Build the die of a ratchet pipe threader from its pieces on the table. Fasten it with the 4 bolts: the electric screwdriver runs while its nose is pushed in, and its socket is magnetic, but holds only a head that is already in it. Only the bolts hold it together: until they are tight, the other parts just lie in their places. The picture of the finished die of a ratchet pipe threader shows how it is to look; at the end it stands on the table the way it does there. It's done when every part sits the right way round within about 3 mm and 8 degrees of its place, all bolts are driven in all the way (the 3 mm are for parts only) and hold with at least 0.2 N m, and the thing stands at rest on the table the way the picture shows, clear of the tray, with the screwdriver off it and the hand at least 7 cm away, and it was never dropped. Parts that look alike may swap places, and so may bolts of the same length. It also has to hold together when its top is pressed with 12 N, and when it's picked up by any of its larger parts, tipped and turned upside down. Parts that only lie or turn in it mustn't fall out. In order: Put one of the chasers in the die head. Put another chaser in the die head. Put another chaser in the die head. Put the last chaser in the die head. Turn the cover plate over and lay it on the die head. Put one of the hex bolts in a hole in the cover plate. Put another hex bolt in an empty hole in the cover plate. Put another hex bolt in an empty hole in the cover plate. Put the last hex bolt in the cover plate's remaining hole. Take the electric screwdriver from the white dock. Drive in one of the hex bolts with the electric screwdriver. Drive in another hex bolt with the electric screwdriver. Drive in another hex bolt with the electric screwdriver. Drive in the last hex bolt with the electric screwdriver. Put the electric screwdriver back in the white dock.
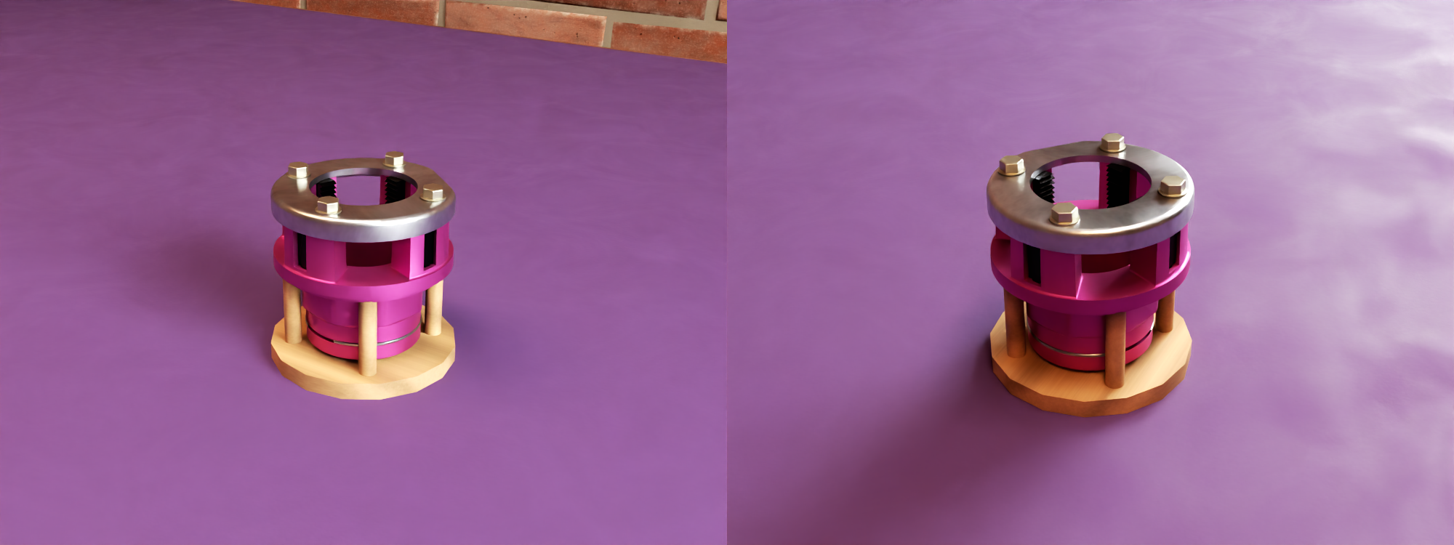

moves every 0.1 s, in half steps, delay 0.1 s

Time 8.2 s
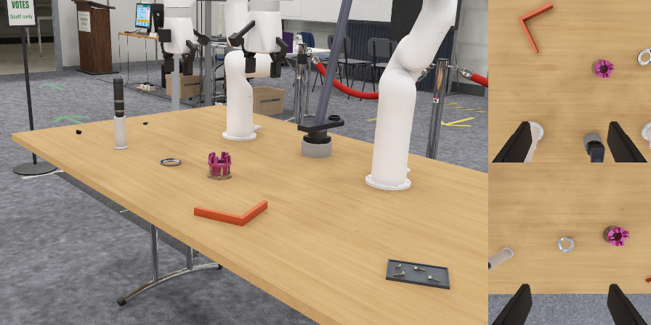C517 R450557660501600500565500424089e483487761 L511550610500600500435500576089e617487615

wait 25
L500500500500500500460
L506502496500492500460
L517508488500482500460
L534514476500462500460
L551520464500440500460
L565528454500422500465
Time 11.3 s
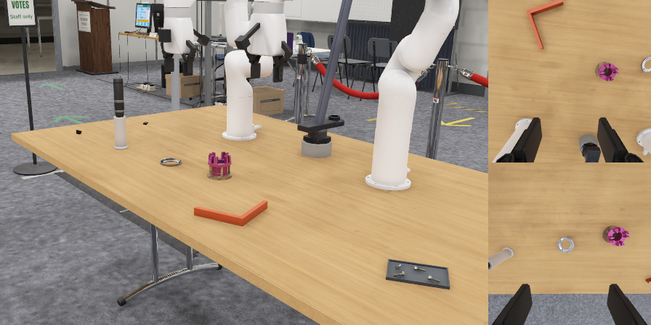C517 R450557660501600500565500424089e483487761 L515551607500600500424500565065e621488616

L574536447500410500500
L579538443500406500500
L574538443500406500500
L576538444500406500500
L581536444500404500500
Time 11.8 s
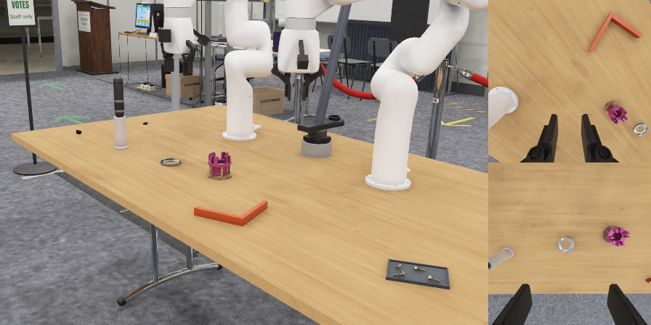C517 R450557660501600500565500424089e483487761 L534561593499600501401499489030e637493623

L581534444498404499500
L580536445499406497500
L581536444500406500500
L581532444500406500500
L578532444498406499500
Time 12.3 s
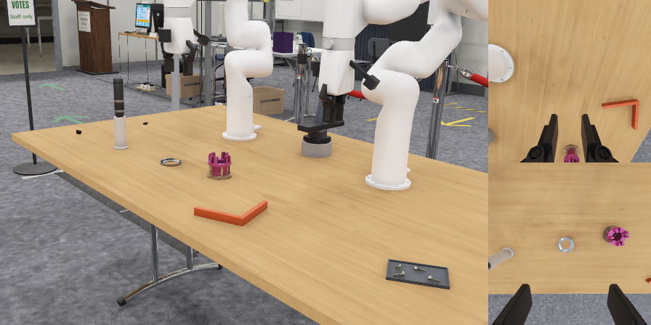C517 R450557660501600500565500424089e483487761 L558571576499600501455500411030e642500642

L580536445498404499500
L579536447498406499500
L579536443500404500500
L579536443500404500500
L581536444499406497500
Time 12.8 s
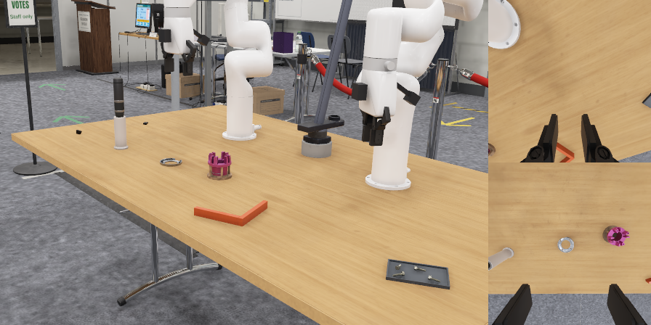C517 R450557660501600500565500424089e483487761 L577580563499600500534501406030e634499652

L582536442499404497500
L582534442498404499500
L579534443498406499500
L579534443498404499500
L577536442498406499500
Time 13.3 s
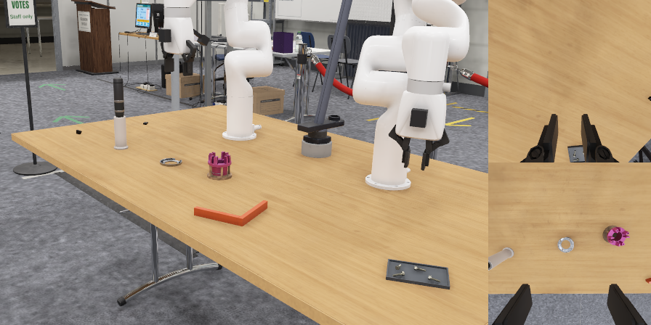C517 R450557660500600500565500424089e483487761 L599590548499600501595501468030e618490645

L576536444499408497500
L575536445499406497500
L577534442496406498500
L578534440498406499500
L578536440498406499500
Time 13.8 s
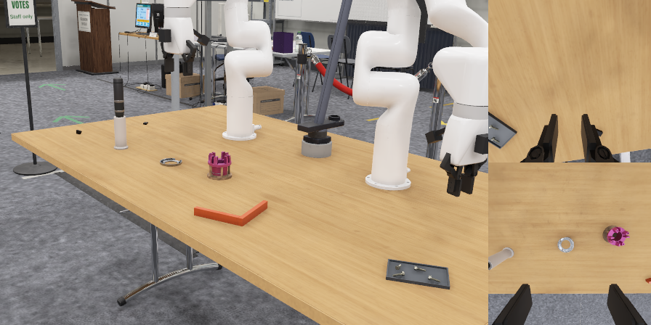C517 R450557660500600500565500424089e483487761 L621599533499600500584501555030e608485624

L574538443499408497500
L574542447499412497500
L558542455498432499500
L544544468498450499500
L523536480498472499500
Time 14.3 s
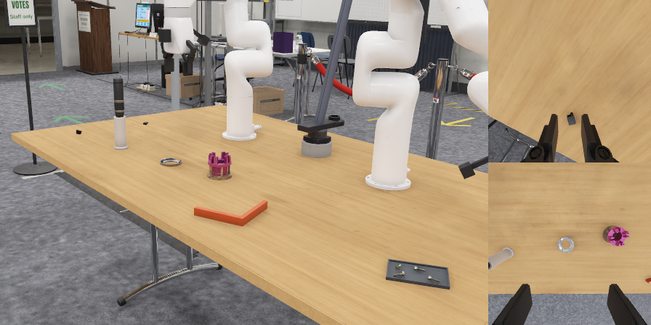C517 R450557660500600500565500424089e483487761 L640610519500600500518500598030e606489598

L507526490498488499500
L500514496
hold
hold
hold
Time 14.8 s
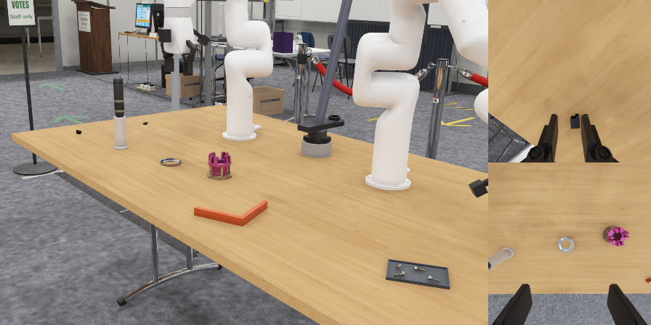C517 R450557659501600500565500424089e483487761 L643616516500600500504500600030e605492591

L498500499
hold
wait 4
L501504503500498500491
L505512504500494500500
L507522508500490500500
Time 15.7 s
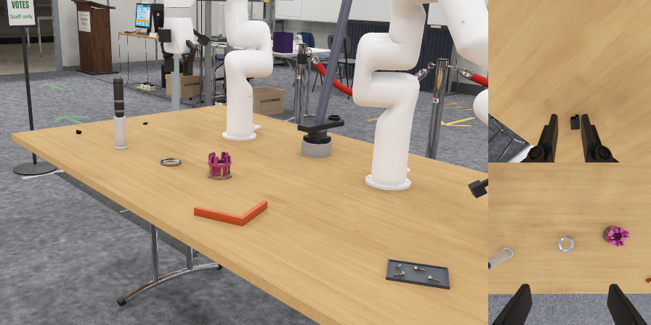C517 R450557660501600500565500424089e483487761 L643617516500600499503501600028e605492591

L507526508500488500500
L505524507500492500500
L503516504500496500500
L499510502
L498506499
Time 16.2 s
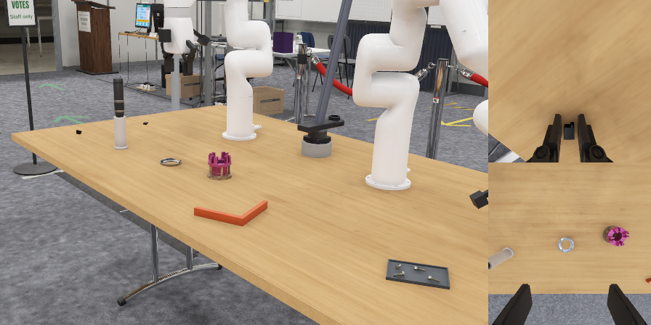C517 R450557660501600500565500424089e483487761 L645622518500600499496501600021e605494587

L500506500
L501504498
hold
L500502500
L500502500500500500479
hold
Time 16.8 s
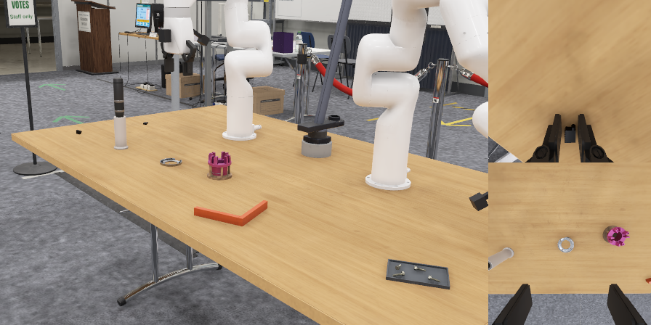C517 R450557660501600500565500424089e483487761 L645623518500600500496500600021e605494586

hold
hold
hold
hold
hold
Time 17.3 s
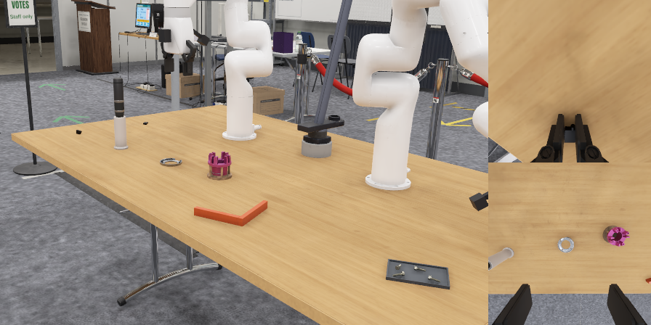C517 R450557660501600500565500424089e483487761 L645623518500600500496500600013e605494586

hold
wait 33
L498494499
L498482499
L490464502498508504500
L479452507497518510500
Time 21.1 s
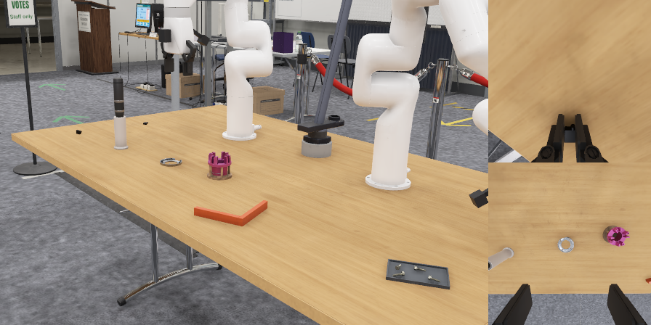C517 R450557660501600500565500424089e483487761 L644621518500600499497501600013e605493588

L460454518496536518500
L439466530495554529500
L420476541499566539500
L408484547505574545500
L401486548511580545500
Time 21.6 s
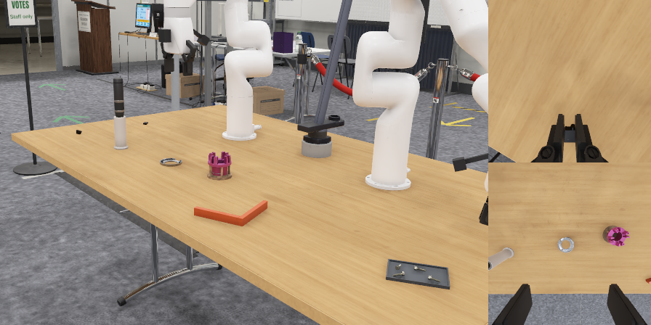C517 R450557660501600500565500424089e483487761 L629611526476597502540508591013e607488600

L405484545516580541500
L409486549518580536500
L409490554519582529500
L411490555516584521500
L411488555512586517500
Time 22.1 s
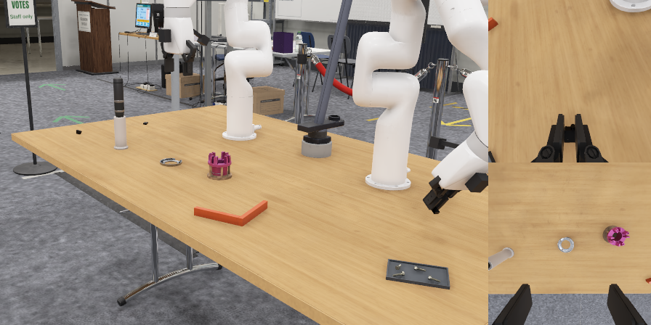C517 R450557660501600500565500424089e483487761 L604608539462583541589520542013e605490596

L414488554511588514500
L417490551510586512500
L417488551511584510500
R500500500500500500460 L419488552508582511500
R503502499502510501460 L416488555498580519500
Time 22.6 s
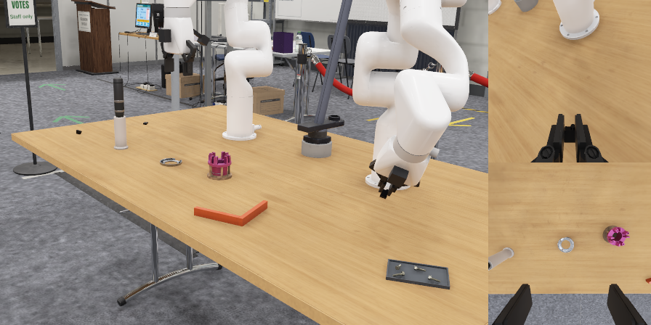C517 R450557660500600500565500424089e483487761 L581604553497575566590531469013e597490594

R508504497504522502460 L418488556488570530500
R519510494507540503500 L414488554479560548500
R529516492512560503460 L409490554476554564500
R536520491514578503460 L412490553479548575500
R537520489517588502460 L415488557486548580500
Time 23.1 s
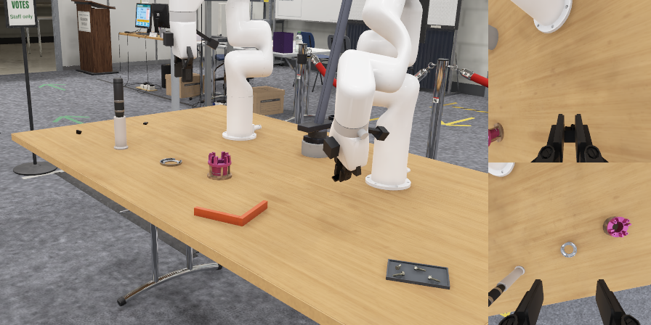C517 R455560658500600507533507406061e485486757 L557601568501586551538547420013e597486611

R540520486519592498463 L413486556492544581500
R545522486519592494500 L411484555496540576500
R540520486515592492500 L412482553498524564500
R543520485514592489500 L411480555495508551500
R544520483511592486500 L411478559492494540500
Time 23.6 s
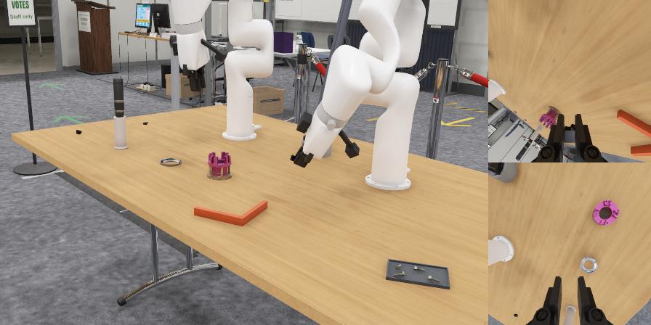C517 R466565654515597518451524416019e489485744 L534597584464578551476545414013e602485623

R543520485508592484500 L416478564488484530500
R543520485506592483500 L426480571486490524500
R543520485502592481500 L434482577483502525500e531508542
R543520485499594479500 L439486584482520527500
R538520485496592480500e489504573 L450488589483532525500
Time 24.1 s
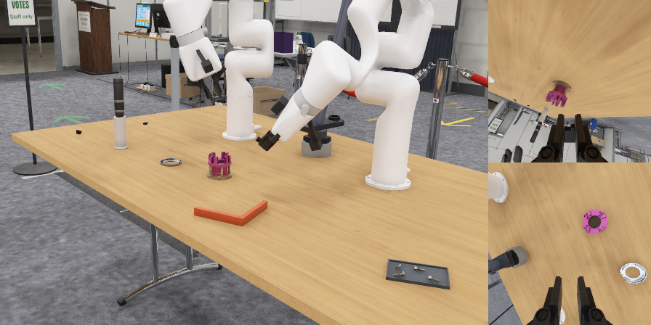C517 R478571650540592501410540483020e489485745 L513592603444572542467526409013e610486635

R541520484493590483500 L455488594487540527500
R539520483490592484500 L456486596491542529500
R536518484488586488500 L458488591498538528500
R536516486487578489500 L458488586500536527500
R528512489487558494500 L468490562501526521500
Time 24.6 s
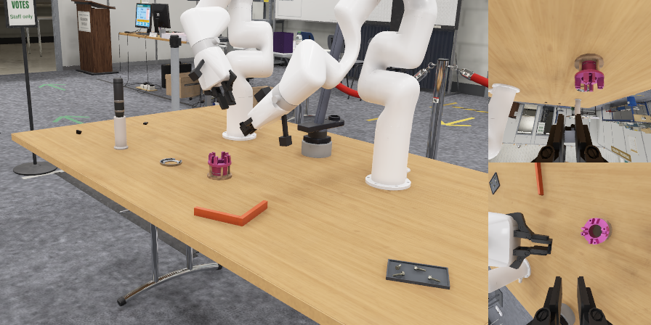C517 R488576645538584461432553550020e489487763 L501589628445562556432505427013e608486632

R514508494490538497500 L481492540501516512500
R508502497494522499500 L490496520502508505500
L496498505
hold
hold
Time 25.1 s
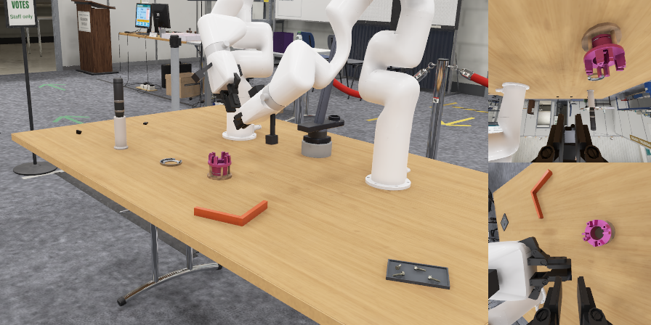C517 R491577644528581449448558563020e491488769 L497588636446557562424500435013e604485629

hold
hold
L500500500
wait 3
R500500500500500500497
R502504496500498500500
R502510492500498500504
R503516488500498500500
R506518487500496500500
R505516489
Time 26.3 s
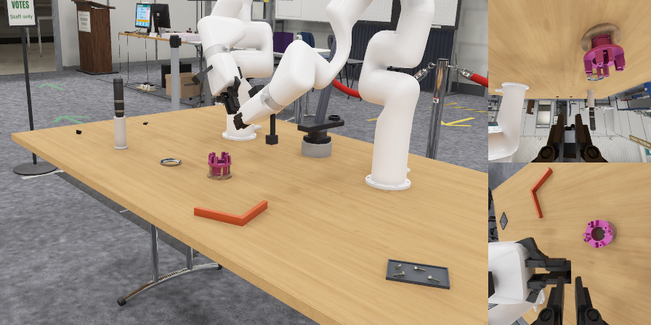C517 R492579643529581449446558562014e490487766 L497588636446557562424500434013e604485629

R503512493
R502506496
hold
hold
hold
hold
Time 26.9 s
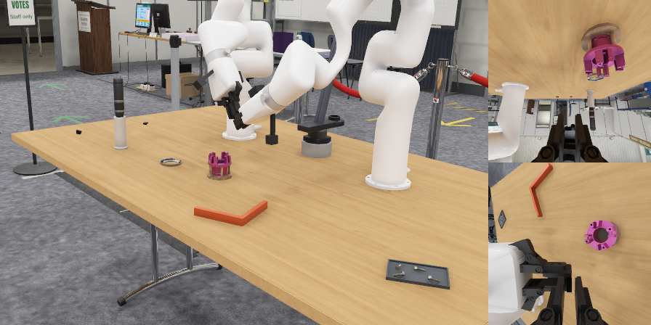C517 R492582641529581450446558561014e489487762 L497588636446557562424500434013e604485629

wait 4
R500500500501500498486
hold
R500500500500500500500
hold
hold
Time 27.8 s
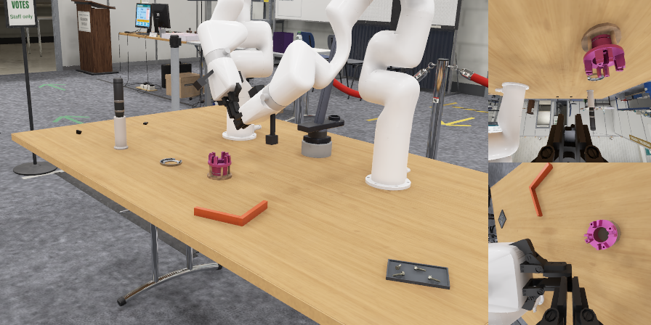C517 R493582641530581450446558561006e489487762 L497588636446557562424500435013e604485629

hold
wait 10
L500500500500500500514
L500500500500500500511
hold
hold
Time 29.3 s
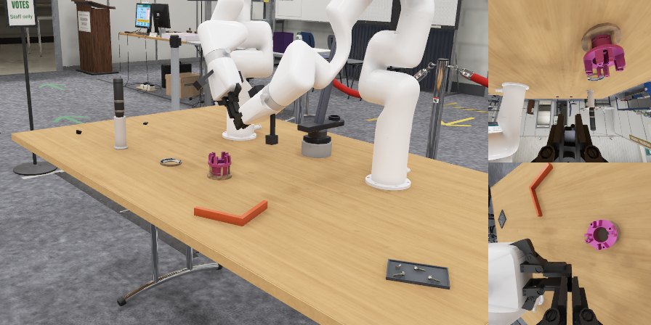C517 R493582641530581450446558561006e489487762 L497588636446557562424500435014e604485629

hold
L500500500
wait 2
L501498498
L506496492
L515490483
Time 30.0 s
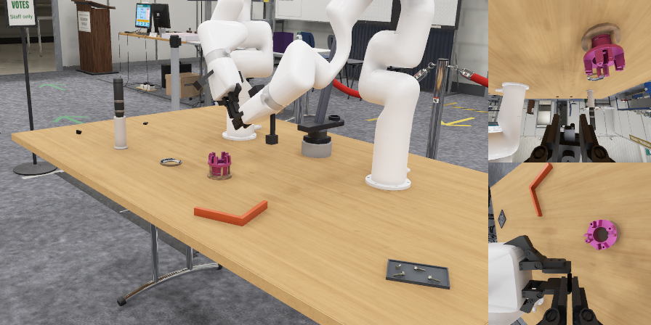C517 R493582641530581450446558561006e489487762 L498587635446557562424500435024e604485629

L524484474498500499500
R499502497502500501500 L532480462492500494500
R495506493507498503500 L544482446483500485500
R487512485515496510500 L554486435474502476496
R479524474527492518500 L562496428461502466500e534518554
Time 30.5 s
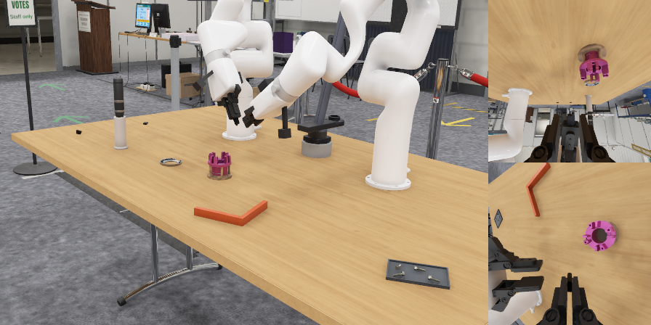C517 R492583640529584453444554563006e490486760 L506583625451566556425499434024e613487635

R471536464537488525500 L562508428452502457500
R465546458545486531500 L561512425447500454500
R460550458546486533500 L561512425445500453500
R466548464539486530500 L556508430448500457500
R474538472527490522500 L546504442457500464500e483510534
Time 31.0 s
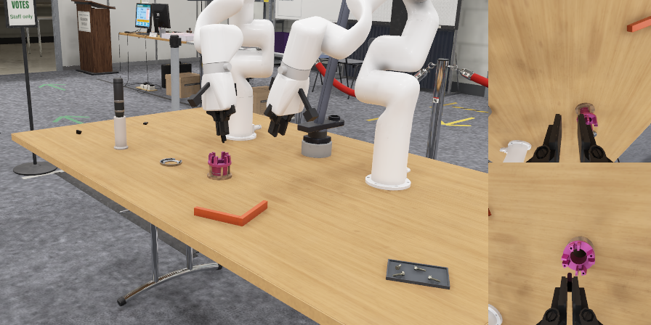C517 R483594630509599489428514568006e493486733 L523585605483597519424500435020e618491648

R486526482514494513500 L532504462472502475500
R493518492506496505500 L520502476482502482500
R497508496 L509500491491500491500
R500502500502500501500
L502500501
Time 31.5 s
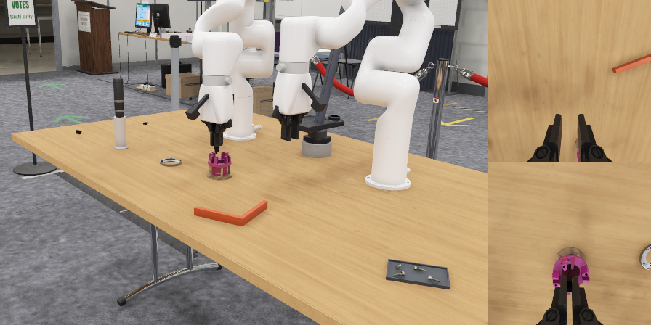C517 R480599627501600500424501565006e494490721 L530586598499600501424500435020e615493653

hold
L500500500
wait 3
R501500498
R501504498
R502510496501500503500
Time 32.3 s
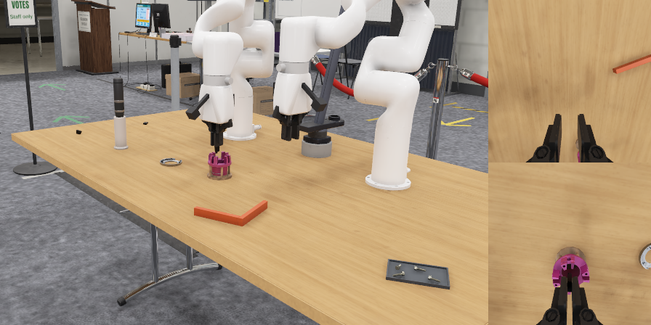C517 R480599627501600500424500565006e494490720 L530586598499600501424500435020e615493653

R501510498
R501508498
hold
R498504499
R497500496
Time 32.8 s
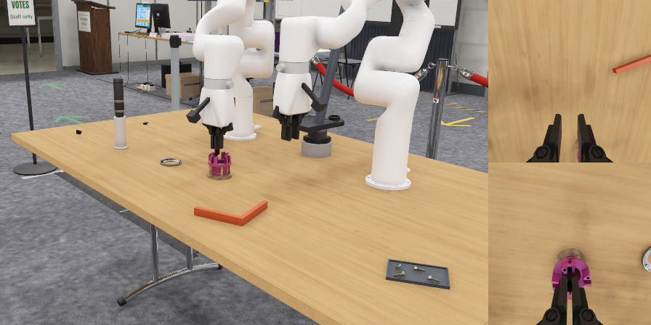C517 R481601626499600501424499565006e494491719 L530586598499600501424500435020e615493653

hold
R497500496
R495500496
hold
R499500497
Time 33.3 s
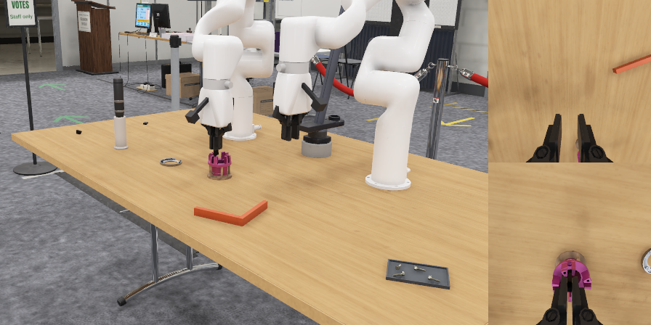C517 R480601625499600501424499565006e494491718 L530586598499600501424500435020e615493653

R499502497
R497504496
R496506498
R498508499
R501510498
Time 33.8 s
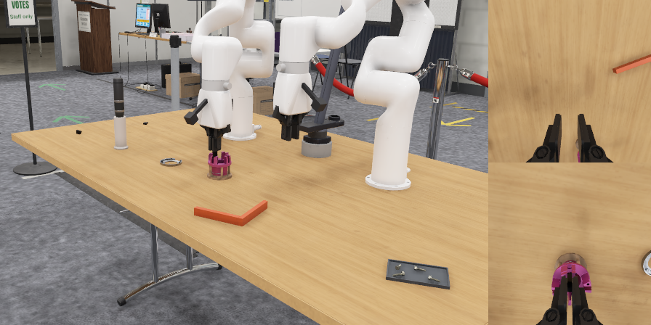C517 R479602625499600501424499565006e494491717 L530586598499600501424500435020e615493653

R501510498
R501508498
R500508500
R502508501
R502506501
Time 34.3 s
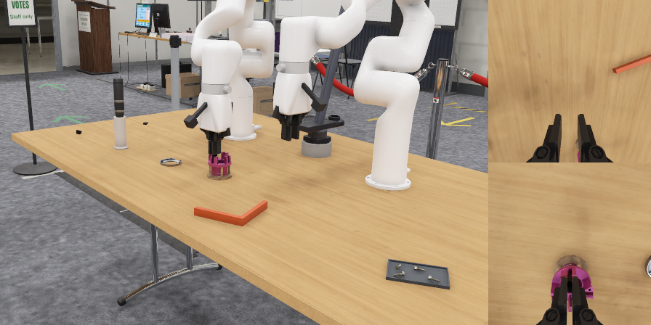C517 R479605625499600501424499565006e494492716 L530586598499600501424500435020e615493653

R500504500
R500504500
hold
R500502500
R500502500
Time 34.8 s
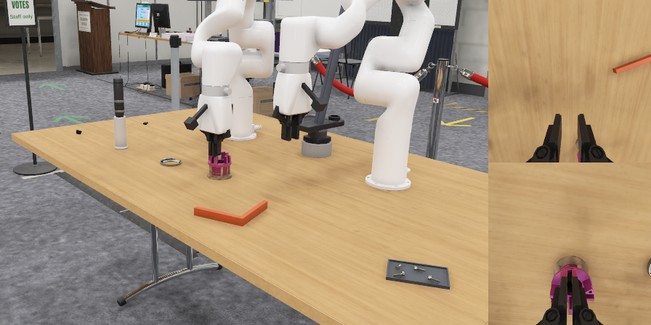C517 R479606625499600501424499565006e494492715 L530586598499600501424500435020e615493653

hold
R500502500
R500504500
hold
R500500500
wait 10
R498502499
hold
R497502496
R497502496
hold
R499500497
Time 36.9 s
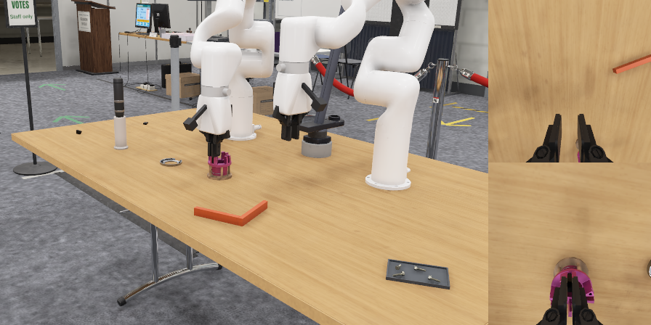C517 R479606624499600501424499565006e494493714 L530586598499600501424500435020e615493653

R497500496
hold
hold
R498502499
hold
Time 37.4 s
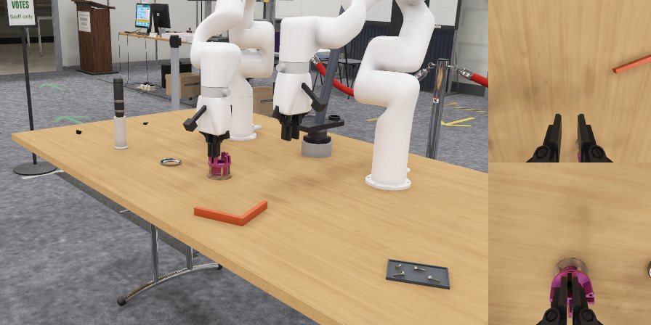C517 R479607624500600501424499565006e494493714 L530586598499600501424500435020e615493653

hold
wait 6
R500502500494502504500
R503502504486502511500
R505502504488500510500
hold
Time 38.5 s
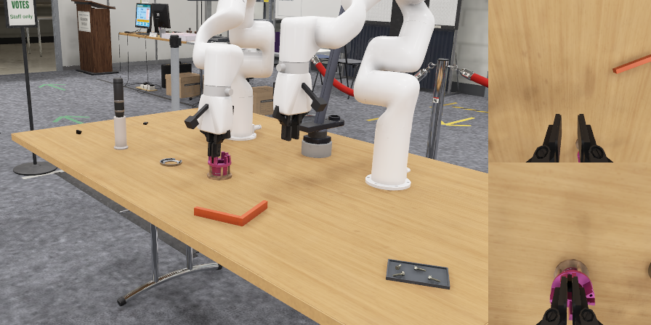C517 R479606624495600495425500566006e494492716 L530586598499600501424500435020e615493653

hold
R501504503500500500500
hold
hold
R501504503500500500514
R501504503500500500510
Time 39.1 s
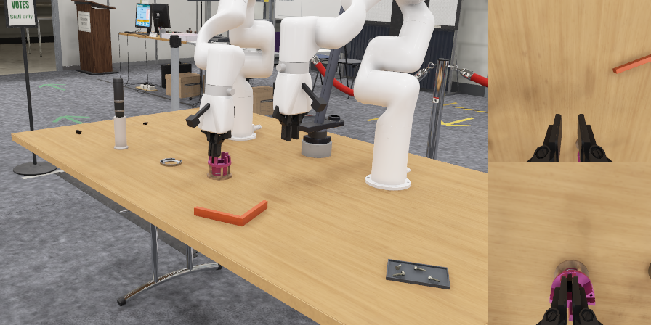C517 R479606624494600493425500566006e494491718 L530586598499600501424500435020e615493653

hold
hold
hold
hold
hold
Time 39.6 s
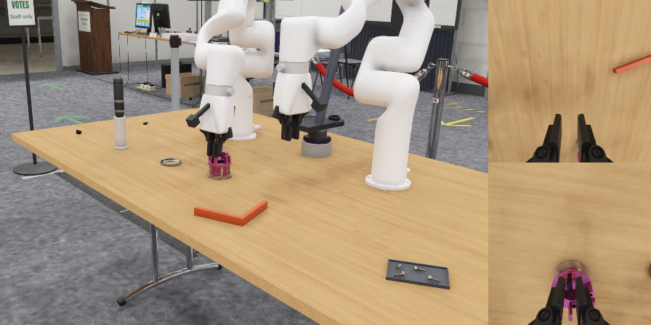C517 R479606625494600493425500566016e494491718 L530586598499600501424500435020e615493653

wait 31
R500502500
R500494500
R501482503
R496466509500498500500
R490458522503496499514
R479468543506494496500
